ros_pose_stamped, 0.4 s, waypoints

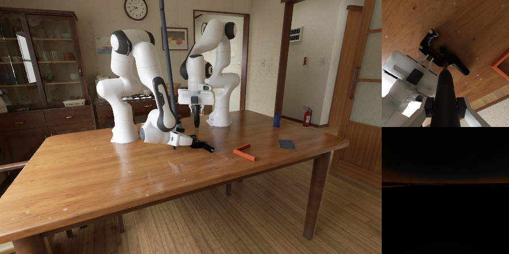R 335 -37 809, -18 94 -28, -98 -19 -1, 0. L 383 1 976, 1 -1 -100, 64 77 0, 32. Camera 1354 -440 1218, -88 37 -30, 39 92 -3
right_pose: {position: {x: 0.3354, y: -0.0368, z: 0.8091}, orientation: {x: -0.619, y: 0.508, z: 0.461, w: 0.384}}
right_gripper: {position: 0.0000}
left_pose: {position: {x: 0.3832, y: 0.0011, z: 0.9760}, orientation: {x: 0.340, y: 0.940, z: -0.002, w: 0.004}}
left_gripper: {position: 0.0320}

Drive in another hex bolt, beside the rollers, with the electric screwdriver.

right_pose: {position: {x: 0.3334, y: -0.0371, z: 0.8022}, orientation: {x: -0.620, y: 0.512, z: 0.459, w: 0.379}}
left_pose: {position: {x: 0.3065, y: 0.0219, z: 0.9916}, orientation: {x: 0.340, y: 0.940, z: 0.000, w: 0.000}}
left_gripper: {position: 0.0001}
